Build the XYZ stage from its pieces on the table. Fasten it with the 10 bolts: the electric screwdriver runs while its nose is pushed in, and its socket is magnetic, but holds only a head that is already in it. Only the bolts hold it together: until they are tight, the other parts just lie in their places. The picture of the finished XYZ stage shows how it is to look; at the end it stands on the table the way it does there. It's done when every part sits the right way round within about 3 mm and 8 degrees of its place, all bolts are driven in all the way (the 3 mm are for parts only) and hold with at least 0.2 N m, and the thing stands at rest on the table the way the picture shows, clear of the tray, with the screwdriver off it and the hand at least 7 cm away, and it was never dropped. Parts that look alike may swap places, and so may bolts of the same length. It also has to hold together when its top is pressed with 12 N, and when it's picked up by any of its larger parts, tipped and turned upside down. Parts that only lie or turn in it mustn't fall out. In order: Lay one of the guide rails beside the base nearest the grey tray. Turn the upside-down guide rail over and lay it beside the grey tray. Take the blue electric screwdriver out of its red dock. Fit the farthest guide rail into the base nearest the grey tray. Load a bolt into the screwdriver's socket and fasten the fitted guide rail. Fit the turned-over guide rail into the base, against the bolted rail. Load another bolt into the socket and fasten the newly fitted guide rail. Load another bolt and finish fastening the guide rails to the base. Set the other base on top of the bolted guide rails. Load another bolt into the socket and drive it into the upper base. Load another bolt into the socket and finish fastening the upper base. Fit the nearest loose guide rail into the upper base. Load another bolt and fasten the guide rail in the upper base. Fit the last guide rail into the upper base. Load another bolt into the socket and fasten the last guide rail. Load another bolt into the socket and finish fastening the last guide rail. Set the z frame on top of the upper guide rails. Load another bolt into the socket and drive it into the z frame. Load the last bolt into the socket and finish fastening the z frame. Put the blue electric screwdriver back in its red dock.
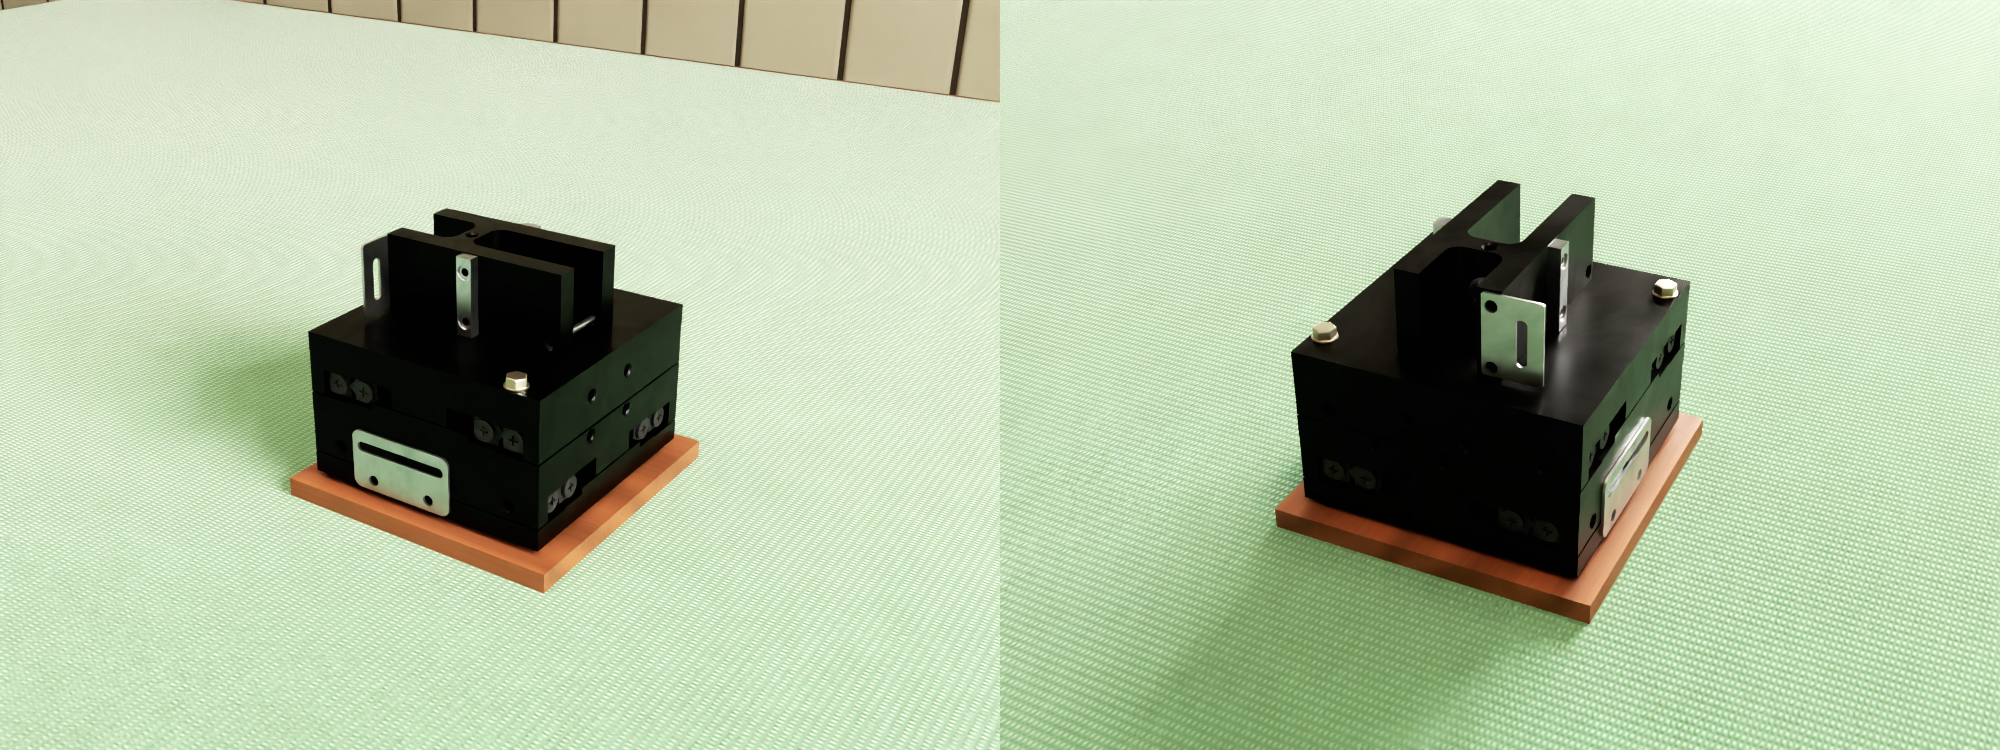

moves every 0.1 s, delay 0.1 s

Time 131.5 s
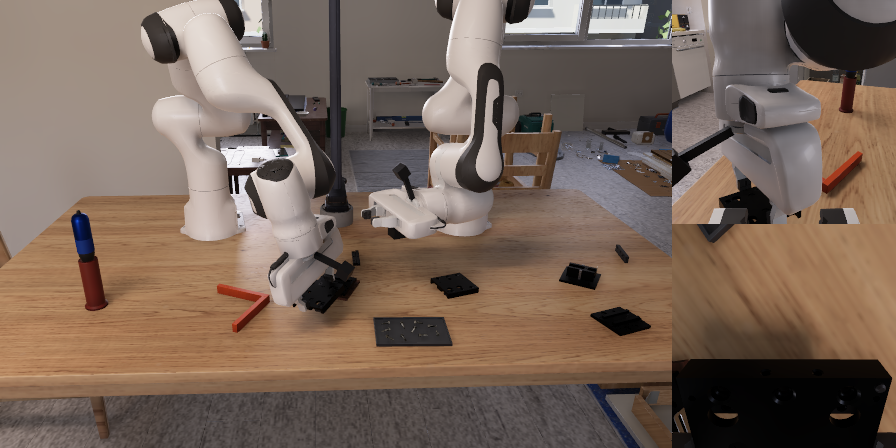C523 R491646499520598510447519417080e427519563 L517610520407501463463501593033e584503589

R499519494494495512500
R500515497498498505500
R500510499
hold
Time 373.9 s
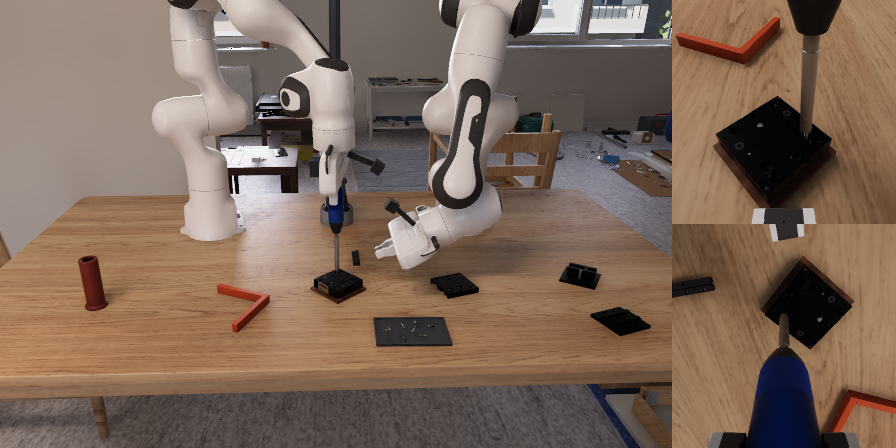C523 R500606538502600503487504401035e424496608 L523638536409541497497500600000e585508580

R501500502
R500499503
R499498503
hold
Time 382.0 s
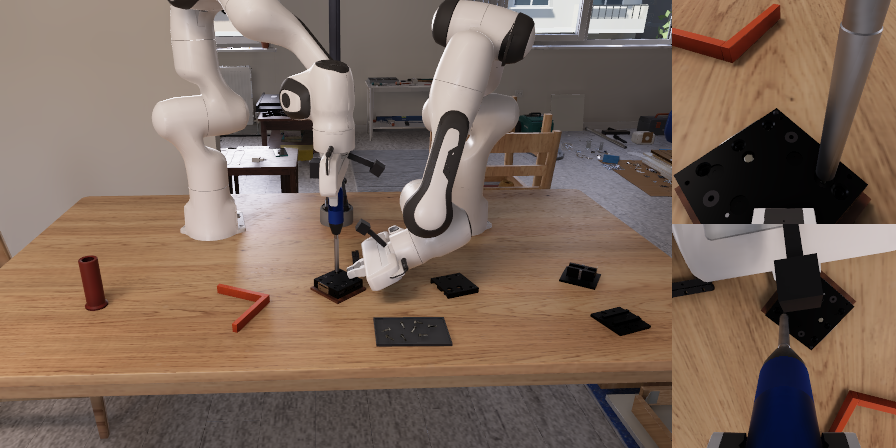C523 R500607539502600503487503401035e424496608 L507650535409541497497501600000e579520567

R500505500
R500506501
R500507501
hold
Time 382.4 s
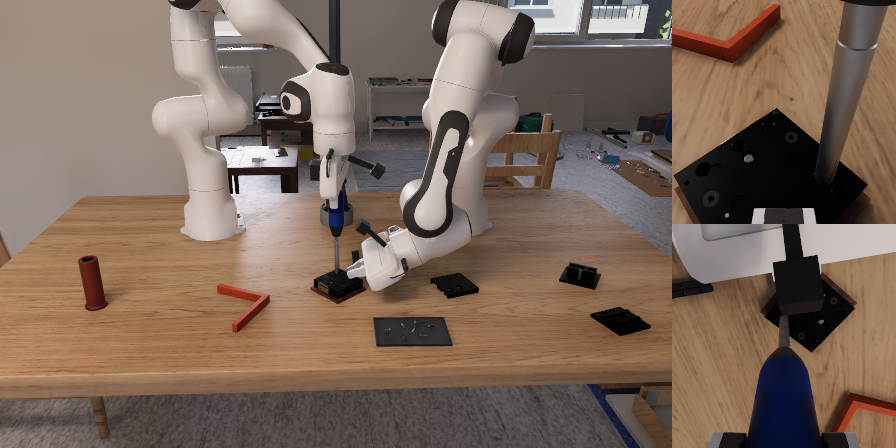C523 R500609539502600503487503401035e425497607 L507650535409541497497501600000e579520567

hold
R499505501
hold
hold
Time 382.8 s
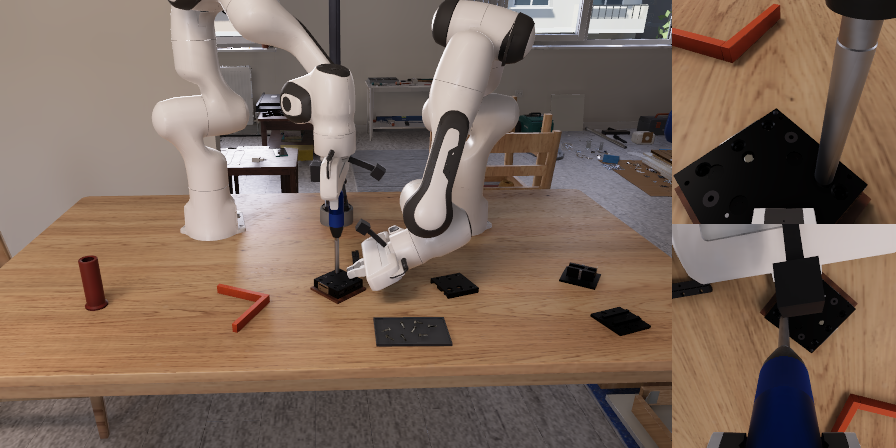C523 R500609539502600503487503401035e425497606 L507650535409541497497501600000e579520567

hold
hold
hold
hold
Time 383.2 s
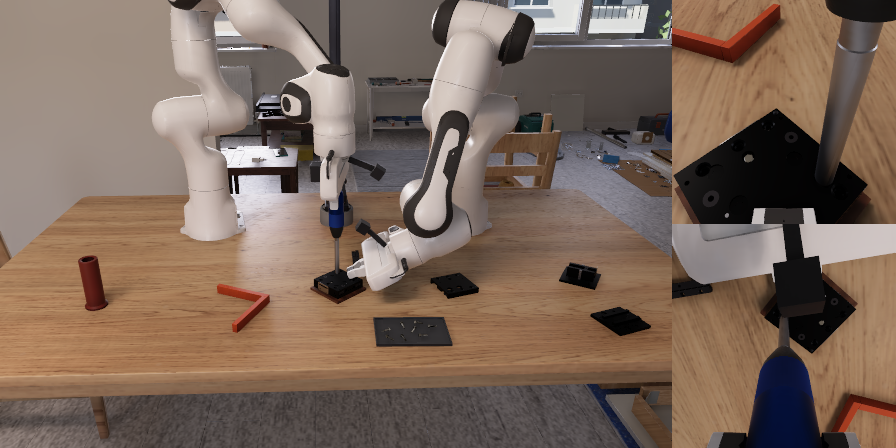C523 R500609539502600503487503401035e425497606 L507650535409541497497501600000e579520567

R499505500
hold
hold
R499505501
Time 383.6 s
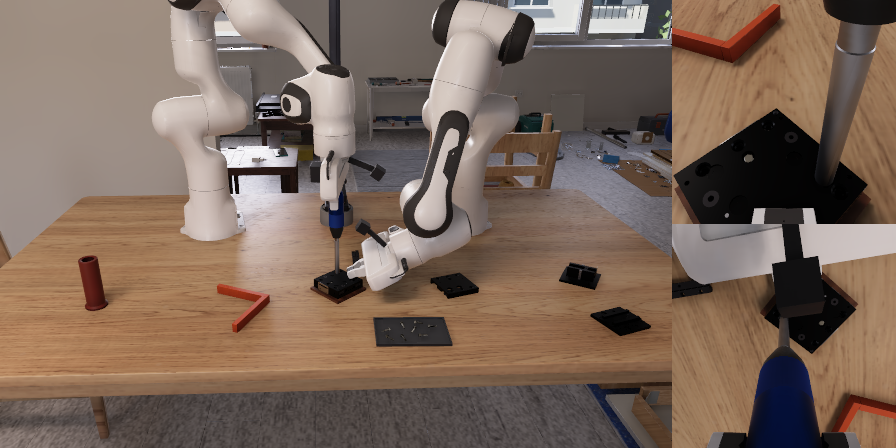C523 R500609539502600504487504401035e425497606 L507650535409541497497501600000e579520567

hold
R499505501
hold
hold
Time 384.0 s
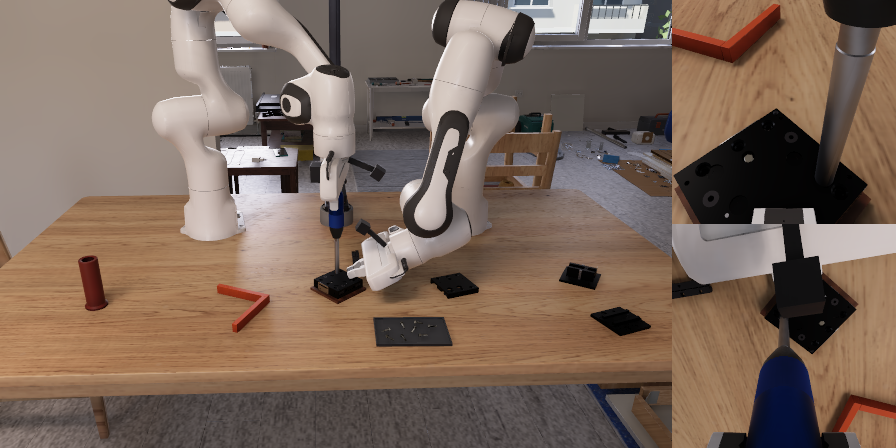C523 R500610539502600503487504401035e425497606 L507650535409541497497501600000e579520567

hold
R499505501
hold
hold
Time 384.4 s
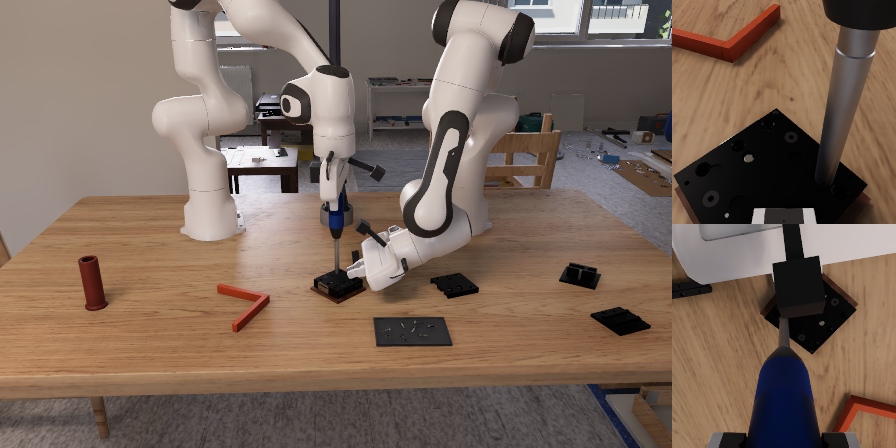C523 R500610539502600503487504401035e425497606 L507650535409541497497501600000e579520567

hold
R499505501
hold
R499505500
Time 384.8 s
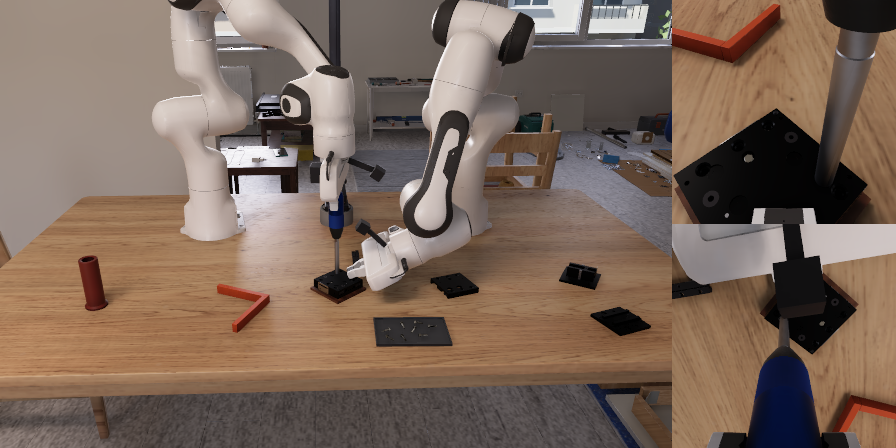C523 R500610539502600503487503401035e425497606 L507650535409541497497501600000e579520567

hold
R499505501
hold
R499505501
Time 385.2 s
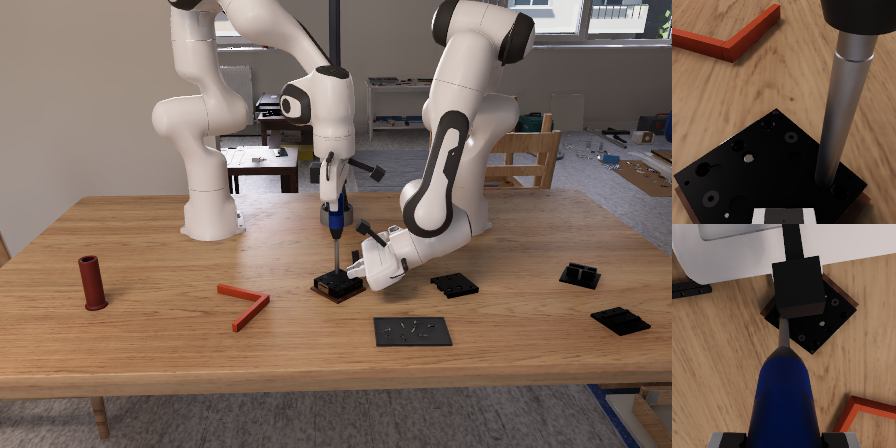C523 R500610539502600503487504401035e425497606 L507650535409541497497501600000e579520567

hold
hold
R499506501
hold
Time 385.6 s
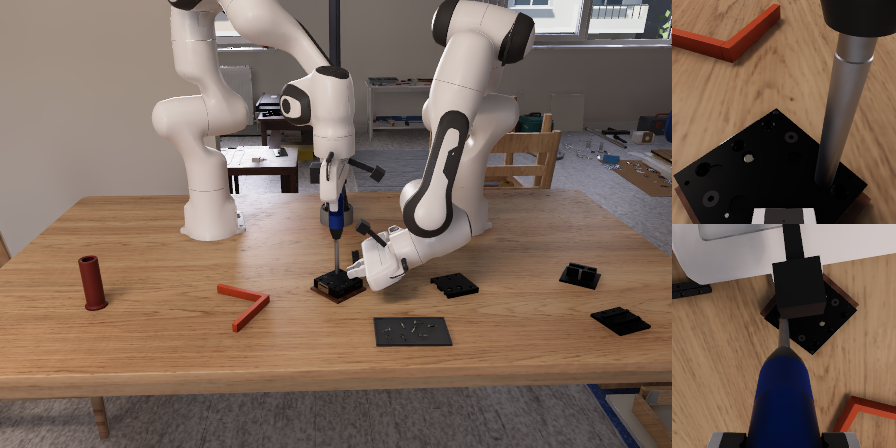C523 R500610539502600503487504401035e425497606 L507650535409541497497501600000e579520567

hold
hold
hold
hold
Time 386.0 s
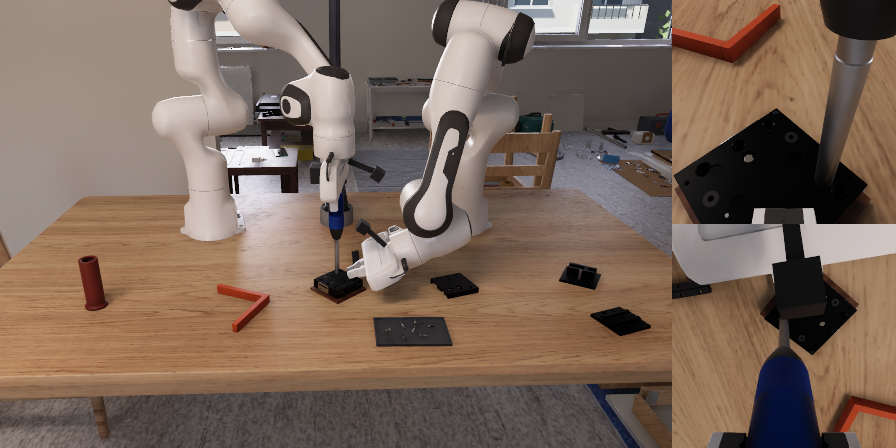C523 R500610539502600503487503401035e425497606 L507650535409541497497501600000e579520567

hold
R499506500
hold
hold
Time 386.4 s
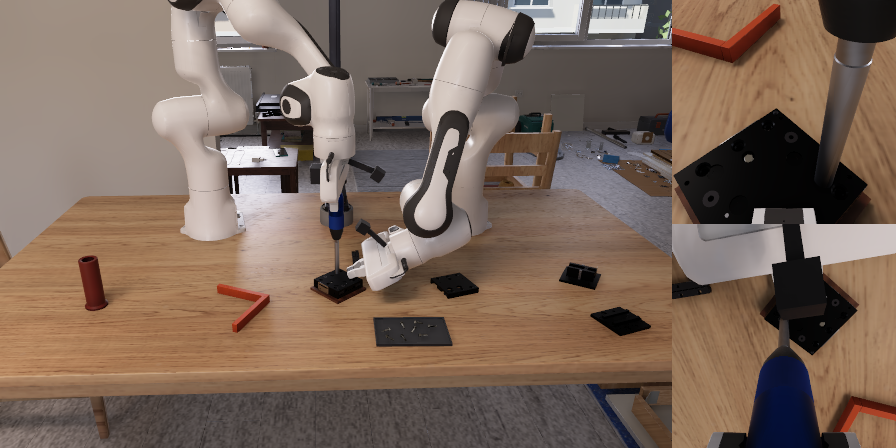C523 R500610539502600504487504401035e425497606 L507650535409541497497501600000e579520567

hold
hold
hold
R499505501
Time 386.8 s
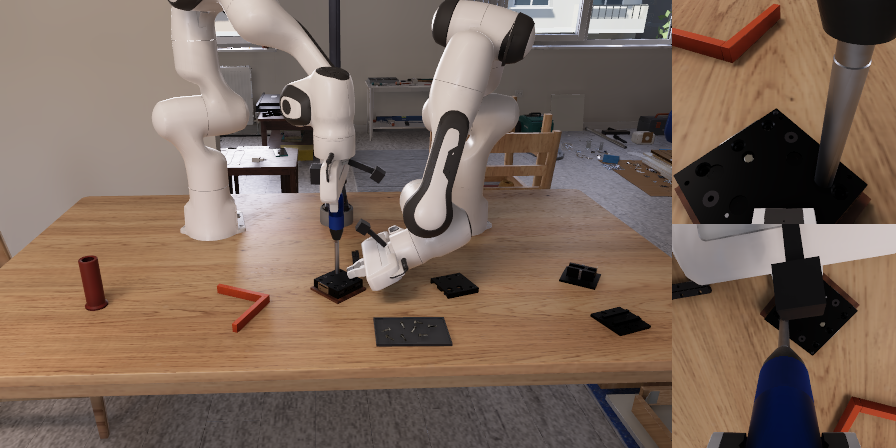C523 R500610539502600504487504401035e425497605 L507650535409541497497501600000e579520567

hold
hold
hold
hold
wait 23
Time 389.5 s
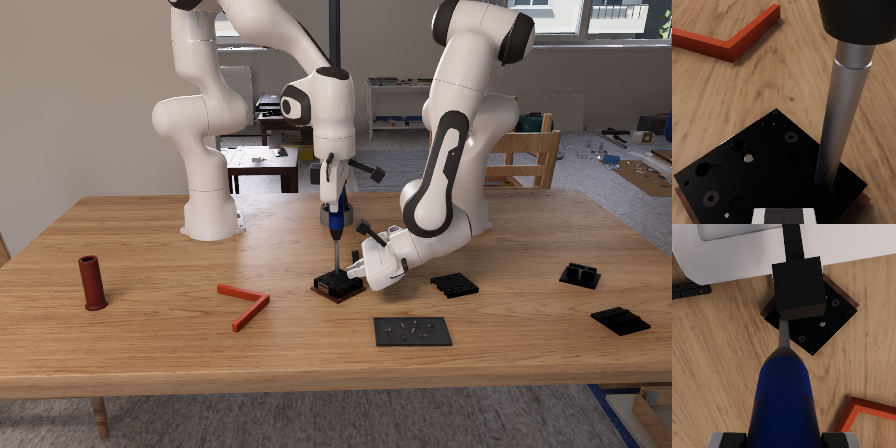C523 R500610539502600503487504401035e425497605 L507650535409541497497501600000e579520567

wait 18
R499503501
R499499501
R499494501
R499489500
R499484500
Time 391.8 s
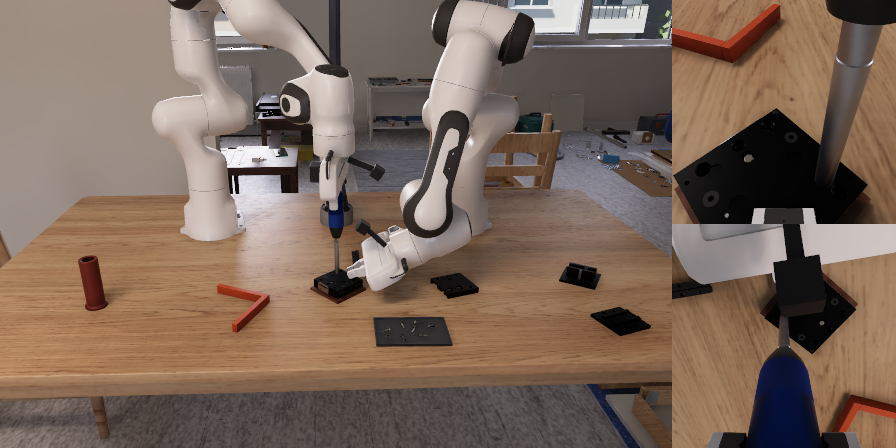C523 R500609539502600503487503401035e425497606 L507650535409541497497501600000e579520567

R500480499
R501482500
R501483500 L501502501
R501486501 L503499501
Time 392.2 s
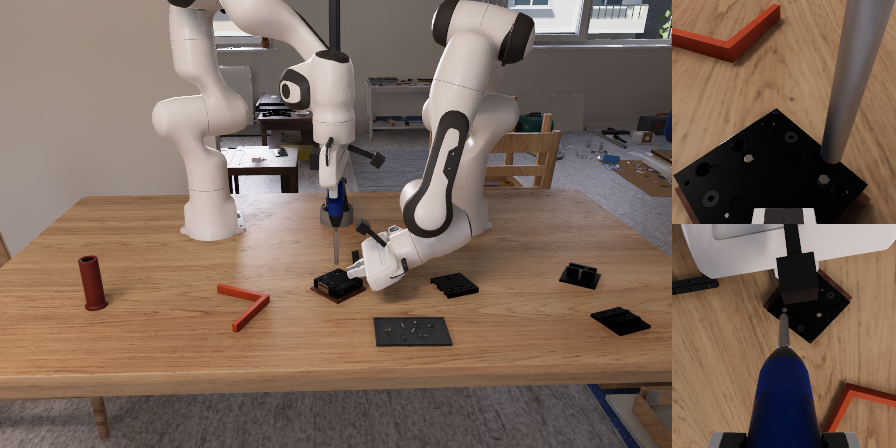C523 R500602539502600503487503401035e423496610 L507650535409541497497501600000e579520567

R500489500 L505495501
R500494500 L508487500
L511482499500500499514
L514484495500499496510
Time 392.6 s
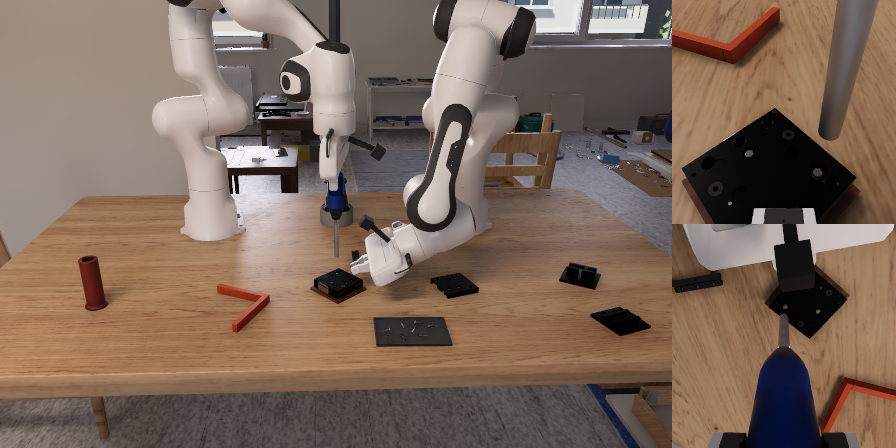C523 R500598539502600503487503401035e422496612 L510647535409542497497500600000e580517570

L517489491500499493500
L520495484501500488500
R500499500 L522500478501499483500
L521503475501499481500
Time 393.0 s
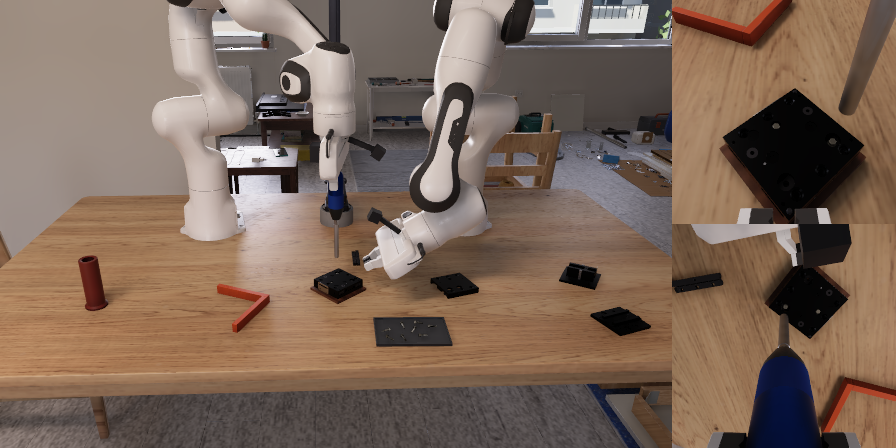C523 R500598539501600503487503401035e422496612 L517643530416554497496500600010e581511576

L521504474501499480500
L521504475501499480500
L522504474500498480500
L522504474500498480500
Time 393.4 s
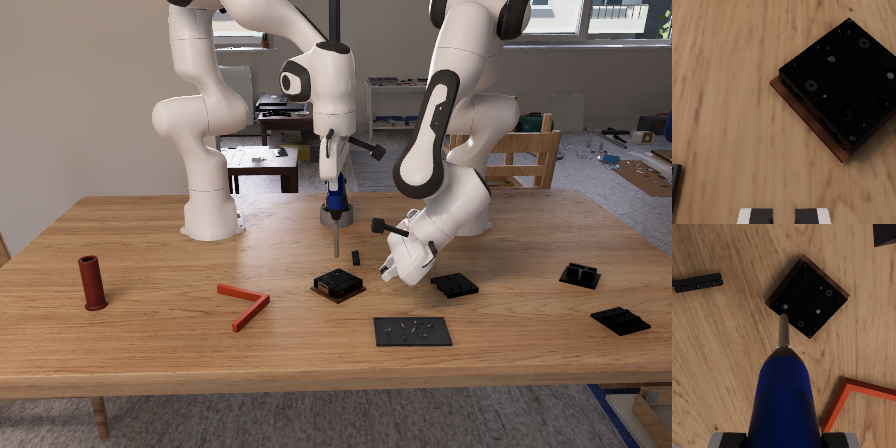C523 R500598539501600503487503401035e422496612 L527645519434575497494499600010e579510579

L523504475501498480500
L523504475501498480500
L522503475500498480500
L522503475500499480500
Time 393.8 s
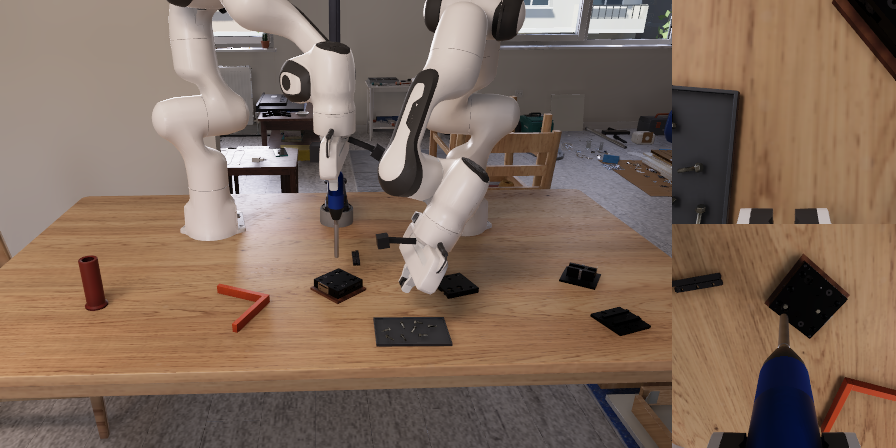C523 R500598539501600503487503401035e422496612 L537646508458591497491499600010e576511578

L523503475501499480500
L523503475501498480500
L521503475501498481500
L518507480501499484500
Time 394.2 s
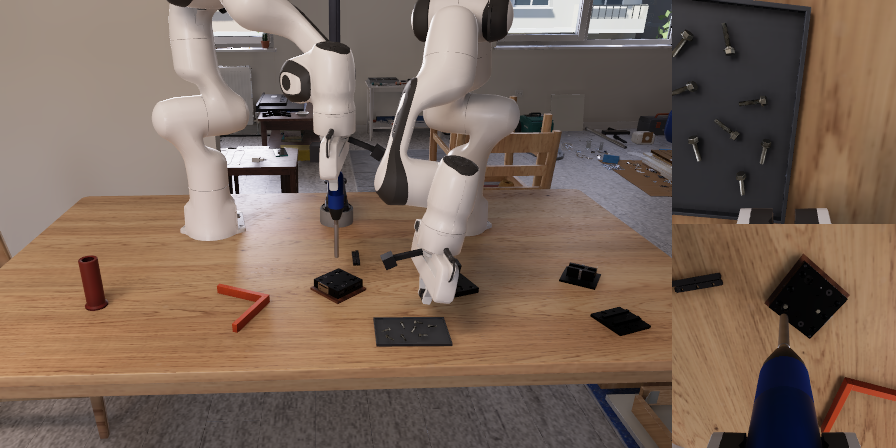C523 R500598539501600503487503401035e422496612 L546647497485599499489500599010e569514577

L514512486500500487500
L508515493500500493500
L503514498500500497500
L501509499
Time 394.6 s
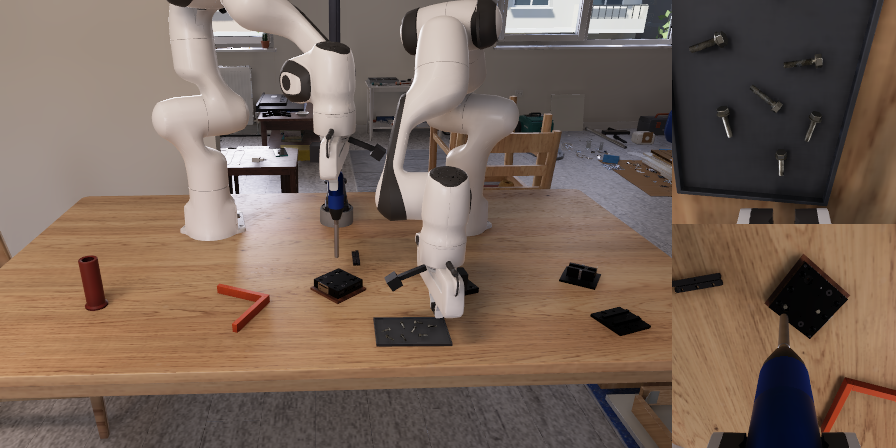C523 R500598539501600503487503401035e422496612 L551652492499600500488500599010e563519574

L499504500
hold
hold
hold
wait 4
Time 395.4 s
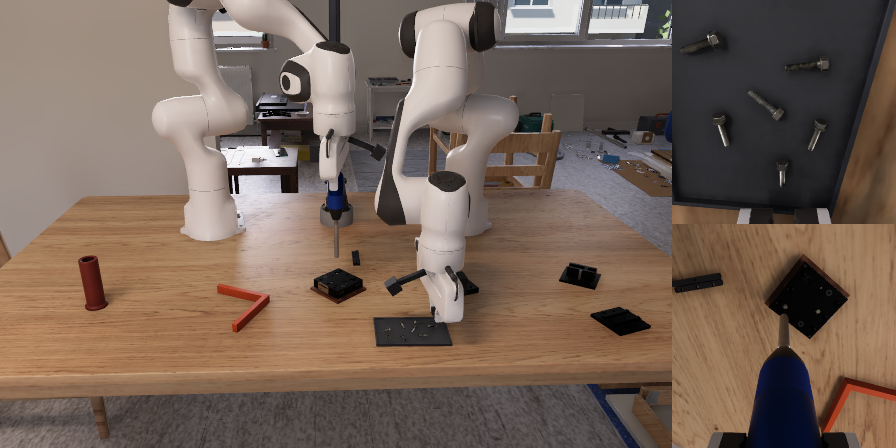C523 R500598539502600503487503401035e422496612 L551653492500600500488500599010e562520573

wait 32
L500501500
hold
L499502500
L499504499
L499506499
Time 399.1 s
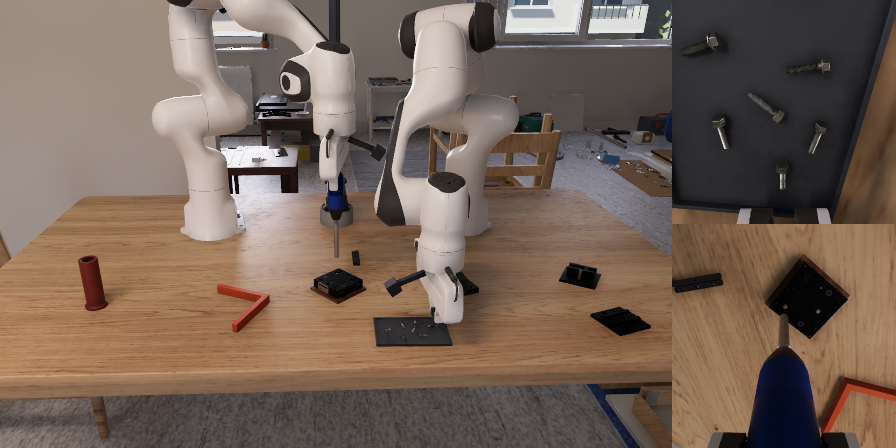C523 R500598539502600503487503401035e422496612 L551654492500600500488500599010e562521573

L500506499
L500505500
L500505500500501500500
L500505500
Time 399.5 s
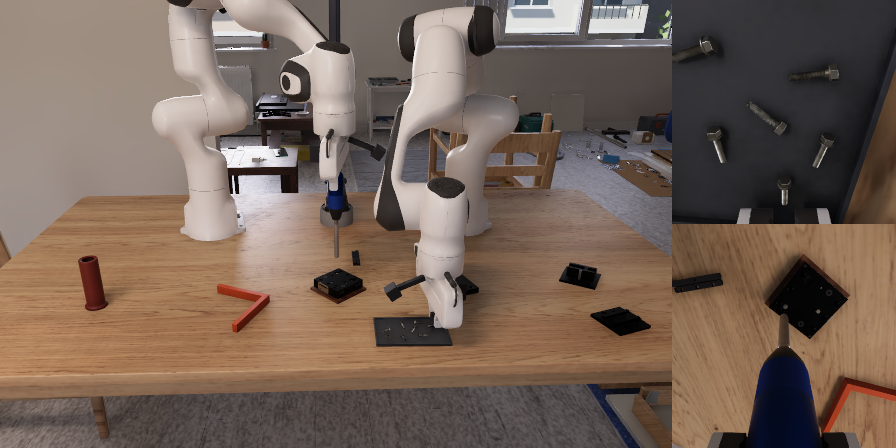C523 R500598539502600503487503401035e422496612 L551656492500600500488500599010e561522571

L500505500
L500504499
L500503500
hold
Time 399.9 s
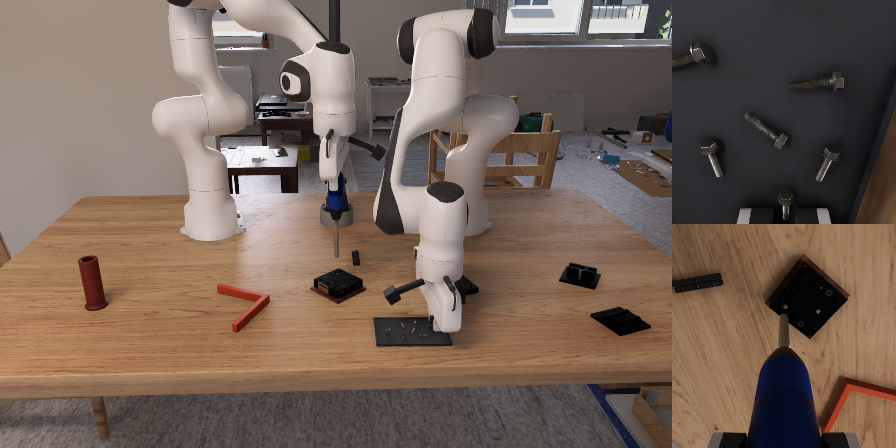C523 R500598539502600503487503401035e422496612 L551658492500600500489500599010e561523570

L500501500
L500501500
hold
hold
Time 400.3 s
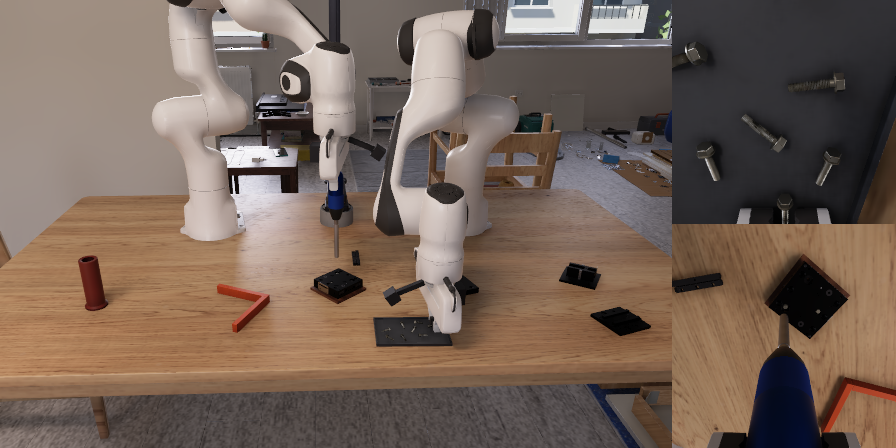C523 R500598539502600503487503401035e422496612 L551659492500600500489500599010e561524570

L500501500
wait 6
L500500500500500500497
hold
hold
hold
L501500500500500500497
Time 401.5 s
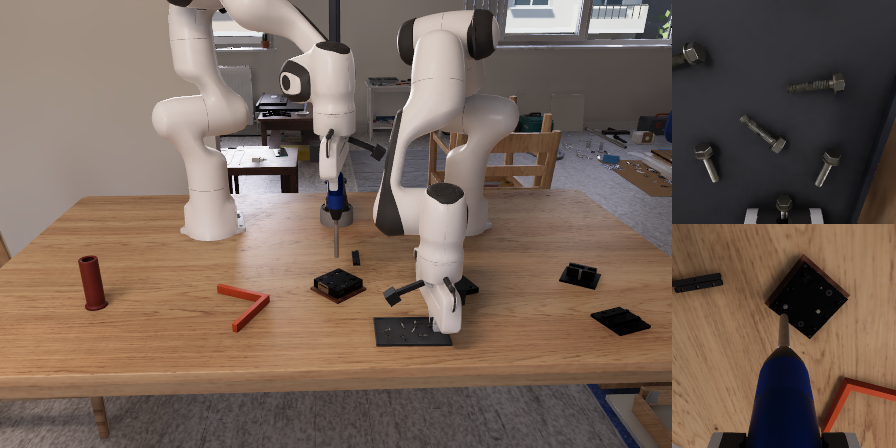C523 R500598539502600503487503401035e422496612 L551659492500600500489500599004e561524570

hold
L500500500
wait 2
L500500500500500500508
hold
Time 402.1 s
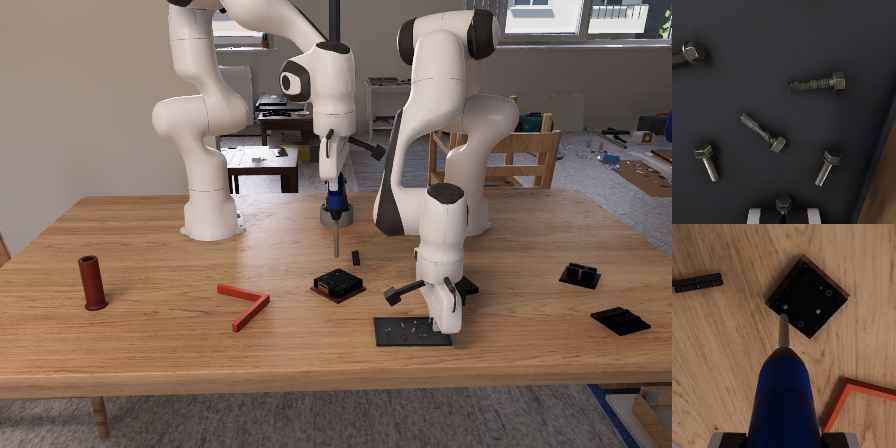C523 R500598539502600503487503401035e422496612 L551659492500600500489500599002e561524570

hold
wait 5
L500497500
L500494500
L499488502499500503500
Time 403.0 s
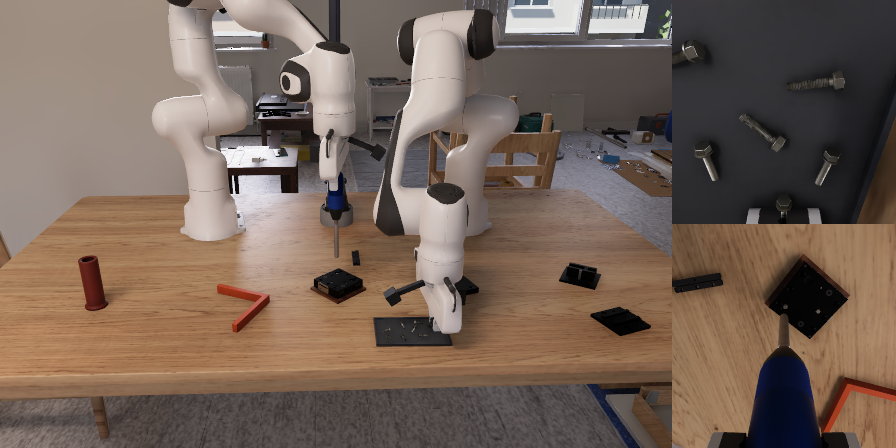C523 R500598539502600503487503401035e422496612 L551659492500600500489500599002e561524570

L496483506499500506500
L489480513499501514500
L481482524499501524500
R504494499 L479483529498501530500
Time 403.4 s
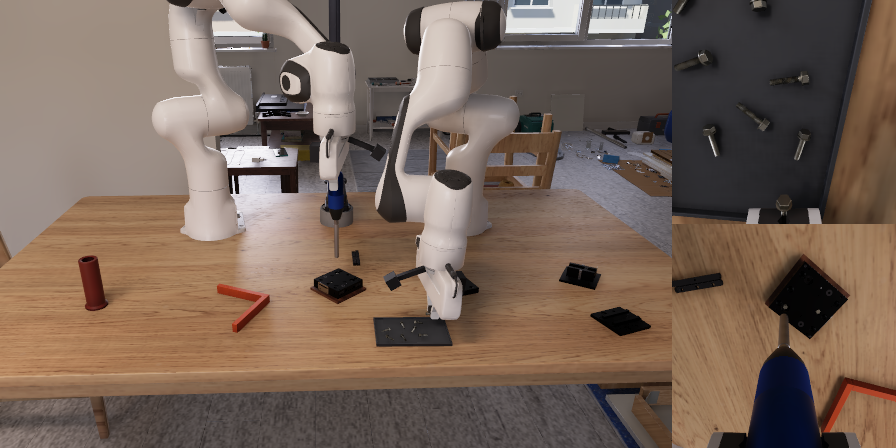C523 R500598539502600503487503401035e422496612 L549652495490599498490501599002e567518573

R510488498 L478484530498502532500
R517479496499500500500 L477484532499502533500e531489507
R525468494 L475484534499502535500
R531460493498500500500 L473482535498502536500
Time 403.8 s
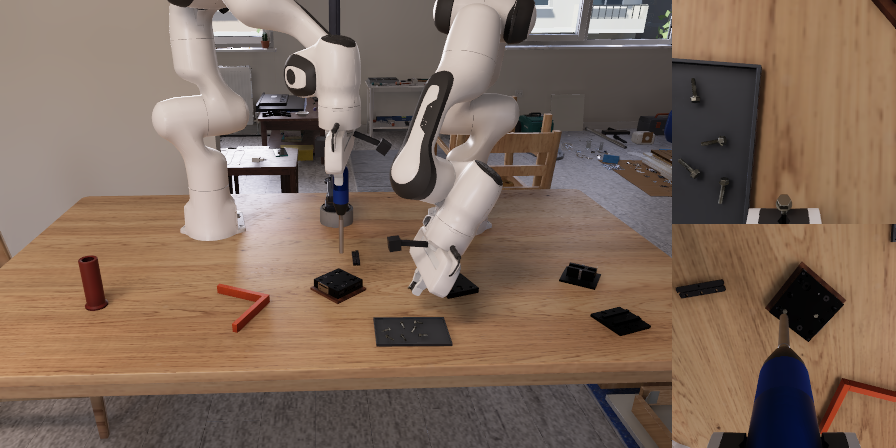C523 R504594538501600503486503401035e422496611 L540645508448585495492501600002e583511576

R533458494 L475481535499502537500
R530465496499500500500 L476479533499503537500
R524477497499500500500 L478480532499503537500
R516492498 L480481530499502534500
